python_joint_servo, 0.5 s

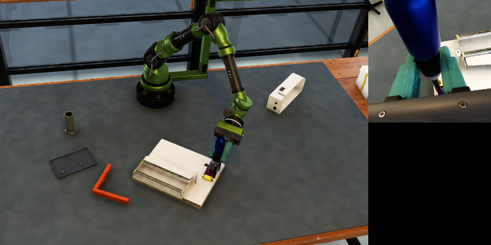R joints -52 40 -23 102 -89 58 -64, 511 120 133, 70 -58 -42, -64 -77 0, 30. Camera 1477 -307 1243, -70 21 -68, 23 97 7
arm.servo_j([-0.912, 0.704, -0.410, 1.773, -1.552, 1.012, -1.114])
arm.gripper.move(0.030)

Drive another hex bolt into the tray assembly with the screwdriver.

arm.servo_j([-0.909, 0.704, -0.407, 1.773, -1.548, 1.008, -1.114])
arm.gripper.move(0.020)
